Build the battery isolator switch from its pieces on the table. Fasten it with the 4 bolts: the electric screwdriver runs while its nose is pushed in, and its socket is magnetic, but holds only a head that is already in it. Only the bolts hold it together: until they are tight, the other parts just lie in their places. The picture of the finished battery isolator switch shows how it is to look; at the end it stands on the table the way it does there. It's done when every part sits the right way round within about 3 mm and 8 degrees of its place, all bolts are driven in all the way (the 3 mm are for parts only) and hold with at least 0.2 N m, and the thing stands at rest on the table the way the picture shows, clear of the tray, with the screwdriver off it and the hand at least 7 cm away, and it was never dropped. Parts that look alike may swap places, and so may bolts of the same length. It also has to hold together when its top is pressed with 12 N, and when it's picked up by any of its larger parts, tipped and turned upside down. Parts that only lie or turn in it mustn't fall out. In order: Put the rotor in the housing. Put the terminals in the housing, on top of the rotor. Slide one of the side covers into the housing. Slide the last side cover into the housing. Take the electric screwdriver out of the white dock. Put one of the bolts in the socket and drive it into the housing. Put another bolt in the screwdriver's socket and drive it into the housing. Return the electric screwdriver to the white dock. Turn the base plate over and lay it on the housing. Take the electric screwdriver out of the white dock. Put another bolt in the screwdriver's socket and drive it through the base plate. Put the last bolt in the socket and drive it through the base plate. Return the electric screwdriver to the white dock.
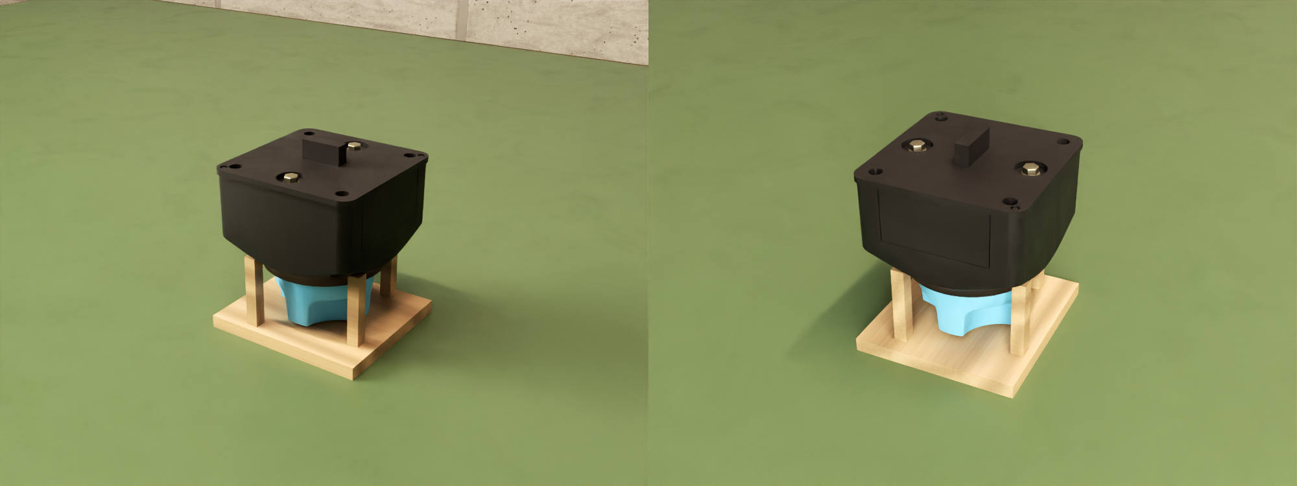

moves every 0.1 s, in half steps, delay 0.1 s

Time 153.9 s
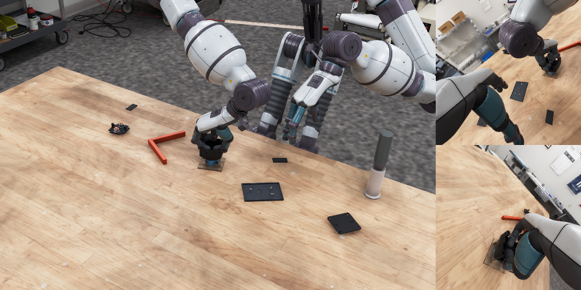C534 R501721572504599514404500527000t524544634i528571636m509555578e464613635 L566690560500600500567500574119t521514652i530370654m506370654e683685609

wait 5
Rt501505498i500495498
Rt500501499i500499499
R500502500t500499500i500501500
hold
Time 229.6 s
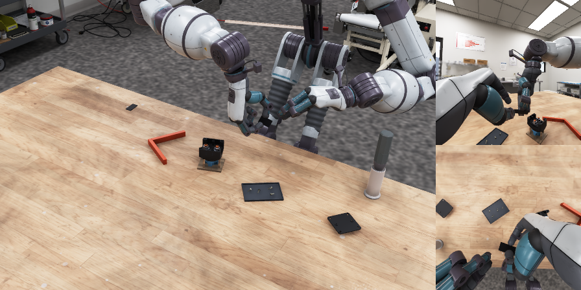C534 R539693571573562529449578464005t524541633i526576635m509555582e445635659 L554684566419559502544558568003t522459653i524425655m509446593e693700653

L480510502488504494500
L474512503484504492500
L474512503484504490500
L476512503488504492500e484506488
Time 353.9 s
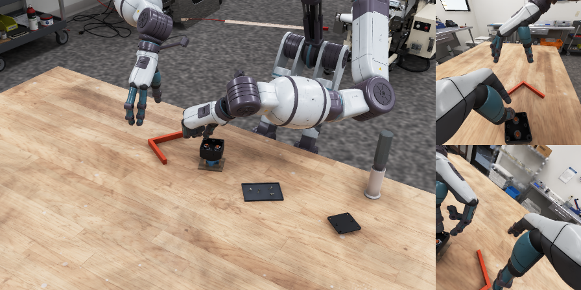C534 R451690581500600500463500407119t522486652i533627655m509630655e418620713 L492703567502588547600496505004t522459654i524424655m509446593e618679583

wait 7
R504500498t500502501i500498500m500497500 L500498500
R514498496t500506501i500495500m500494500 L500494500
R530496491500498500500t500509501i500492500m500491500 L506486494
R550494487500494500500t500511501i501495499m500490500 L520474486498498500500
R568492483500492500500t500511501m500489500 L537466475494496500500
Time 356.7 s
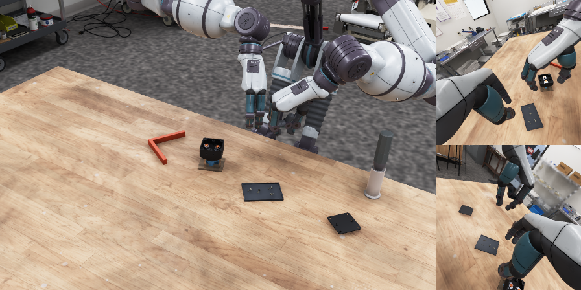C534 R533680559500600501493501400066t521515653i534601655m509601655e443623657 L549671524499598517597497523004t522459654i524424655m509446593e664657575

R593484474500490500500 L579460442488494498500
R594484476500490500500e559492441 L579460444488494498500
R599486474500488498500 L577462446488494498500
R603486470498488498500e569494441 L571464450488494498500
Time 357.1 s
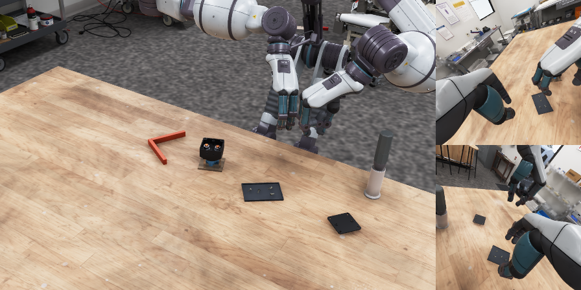C534 R553678554500600502500502400066t521515653i534601655m509601655e456622644 L566663512499600509596498527004t522459654i524424655m509446593e674650576

R603486468498488500500 L563468455490494500500
R601488468500490500500 L553476463492496500500
R599488470500490498500e577494450 L535484475494498498500
R595488472500490498500 L518492486496498498500
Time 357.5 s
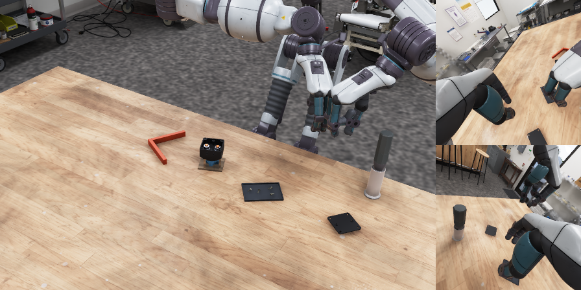C534 R574675547500600502508502400066t521515653i534601655m509601655e471621631 L579656503499600502595500531004t522459654i524424655m509446593e680646577

R595488474498490500500 L506498494
R599490474498490500500e581496458
R603488474498488500500 L500500500
R598486476500488498500
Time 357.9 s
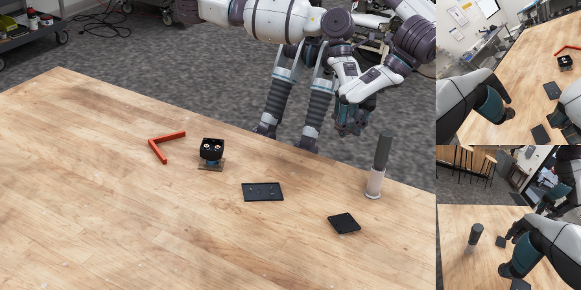C534 R592673542500600502514502401066t521515653i534601655m509601655e488620622 L581655501500600500595500532004t522459654i524424655m509446593e682645577

R586488480500490498500e571490474
R566492483498494498500
R542494489498496500500
R522498494
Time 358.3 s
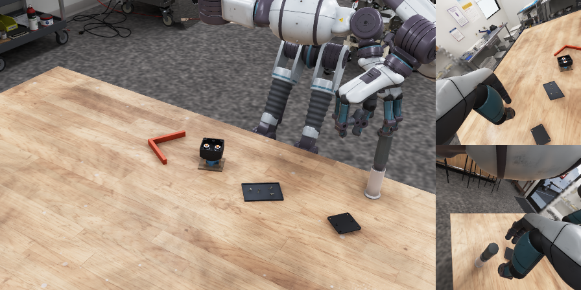C534 R611671537500600503522503402066t521515653i534601655m509601655e503618616 L582655501500600500595500532004t522459654i524424655m509446593e682645577

hold
R502500500
hold
hold
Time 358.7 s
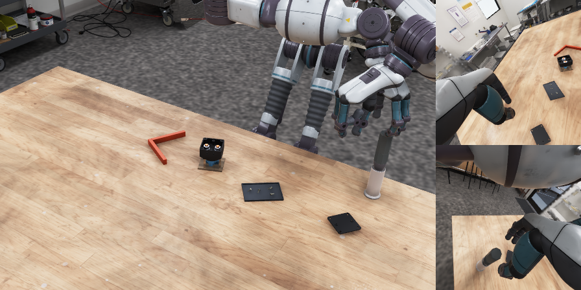C534 R615670536500600503523502403066t521515653i534601655m509601655e506618615 L581655501500600500595500532004t522459654i524424655m509446593e681645577

hold
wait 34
R502502500498500500500
R506508504496500500500
R512516508494500500500
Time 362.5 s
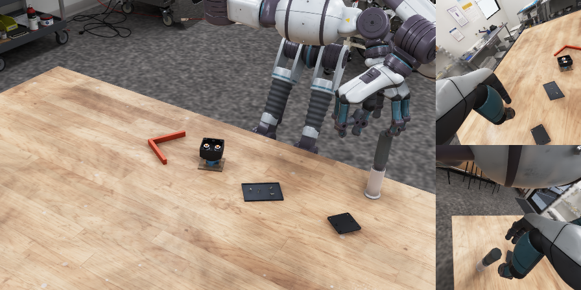C534 R615670536500600502523502403066t521515653i534601655m509601655e506618615 L581655501500600500595500532004t522459654i524424655m509446593e682645577

R518526512492500500500
R518540512492500502500
R514554508494500502500e510524502
R508564502e508542506
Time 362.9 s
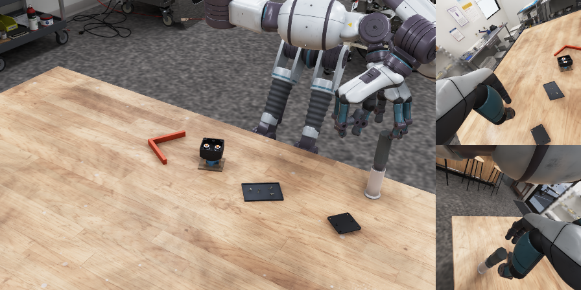C534 R618675538500600497523497403066t521515653i534601655m509601655e507621616 L581655501500600500595500532004t522459654i524424655m509446593e682645577

R502568498e508570514
R500572498
R498570494
R498564494e510564518
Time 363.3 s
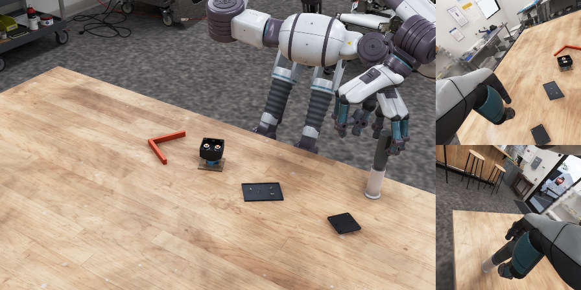C534 R619687538499600496523496403066t521515653i534601655m509601655e509633618 L581655501500600500595500532004t522459654i524424655m509446593e682645577

R500554498e508570520
R498540500
R498528498
R498518498
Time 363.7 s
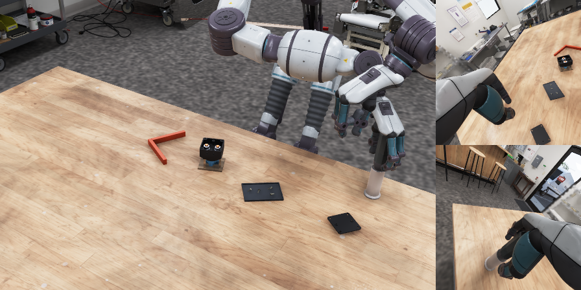C534 R619700537499600496523497403066t521515653i534601655m509601655e511644621 L581656501500600500595500532004t522459654i524424655m509446593e682645577

R500512500
R500506500
hold
R500502500t500502500i500499500m500498500
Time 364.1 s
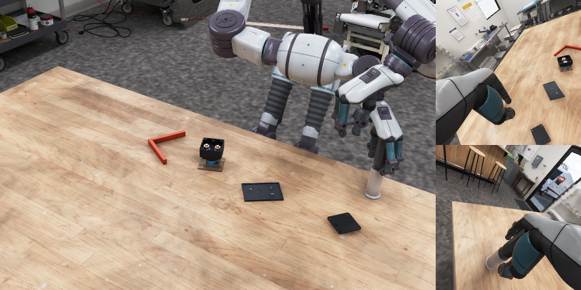C534 R619703537499600496523496403066t521515653i534601655m509601655e511645621 L581655501500600500595500532004t522459654i524424655m509446593e682645577

Rt500506500i500495500m500495500
Rm500495500
Rt500505500i500495500m500495500
Rt500504500i500495500m500494500
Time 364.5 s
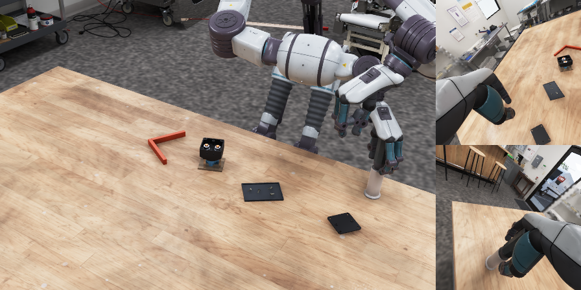C534 R619703537499600496523496403057t522520653i534597655m509596655e511645621 L581655501500600500595500532004t522459654i524424655m509446593e682645577

Rt500504500i500495500m500494500
Rt500504500i500495500m500494500
Rt500504500i500495500m500494500
Rt500504500i500495500m500494500
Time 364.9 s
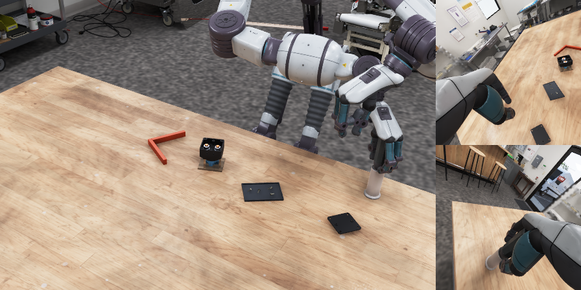C534 R619703537499600496523496403046t522524653i534591655m509589655e511645621 L581655501500600500595500532004t522459654i524424655m509446593e682645577

Rt500504500i500494500m500494500
Rt500504500i500494500m500494500
Rt499505500i500494500m500494500
Rt499505500i500494500m500494500
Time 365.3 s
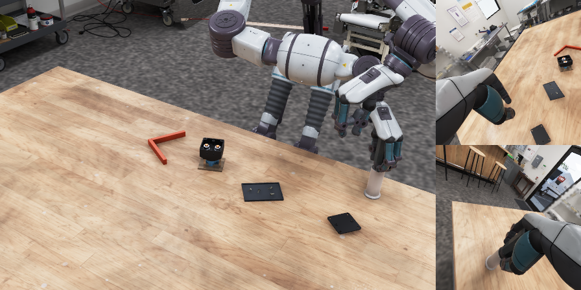C534 R619703537499600496523496403036t522528653i534585655m509583655e511645621 L581655501500600500595500532004t522459654i524424655m509446593e682645577

Rt500505500i500494500m500494500
Rt500504499i500497499m500497499
Rt501517496i499492498m500492496
Rt503529491i498487495m499487493
Rt503533489i498485495m499485493
Rt503533489i498483495m499483493
hold
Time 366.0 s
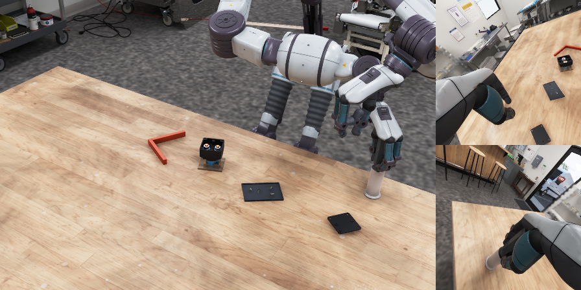C534 R619703537499600496523496403026t521533653i534580654m509578654e511646621 L581655501500600500595500532004t522459654i524424655m509446593e682645577

hold
Rm499484493
hold
hold
Rt504533489
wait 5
Lt500507501i499491502
Lt499524503i497472503
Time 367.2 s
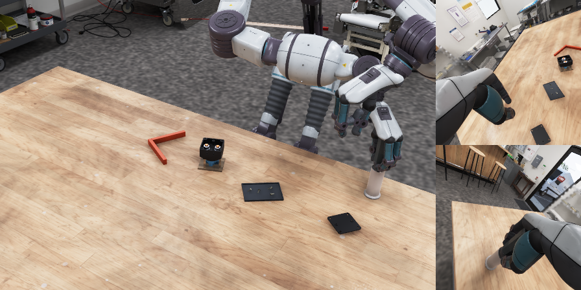C534 R619703537499600496523496403025t521533653i535579655m509577654e511645621 L581655501500600500595500532004t522459654i524424655m509446593e682645577

Lt500540501i498458500
Lt500543498i499460496
Ri496483494 Lt500533496i500472495
hold
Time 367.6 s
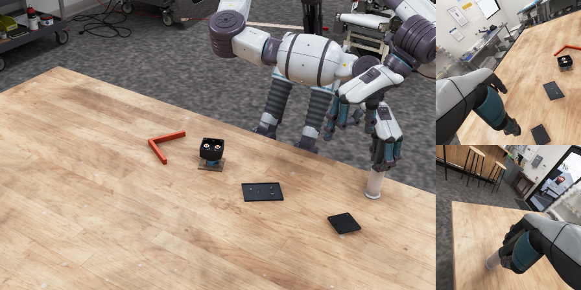C534 R619703537499600496523496403025t521533653i535579655m509577654e511645621 L581655501500600500595500532068t521501655i521380655m509446593e682645577

Ri497483494
hold
Lt500501500
hold
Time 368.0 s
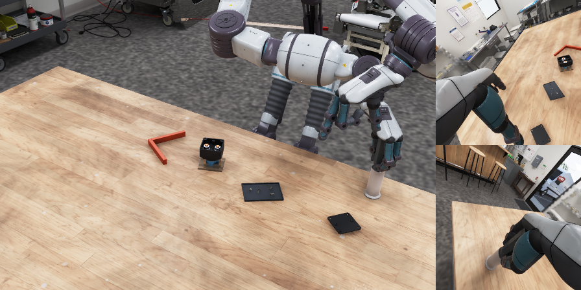C534 R619703537499600496523496403025t521533653i534579655m508577654e511645621 L581655501500600500595500532084t521513652i521371653m509446593e682645577

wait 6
Rm500485494
hold
hold
R502500500
hold
hold
hold
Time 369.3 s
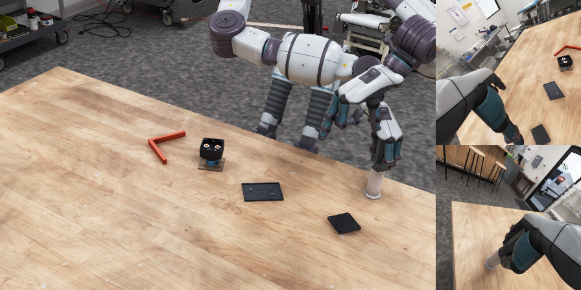C534 R619703537499600496523496403026t522533653i534579655m509577655e511645621 L581655501500600500595500532085t521513652i521371653m509446593e681645577

hold
hold
hold
hold
hold
hold
hold
hold
hold
Rt505533488
hold
Rt505533489
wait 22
R502498500 Lt500493501i500509502
R502492500 Lt500490501i500512502
R502480500 Lt500488501i500514501
R502462500 Lt500489500i500511500
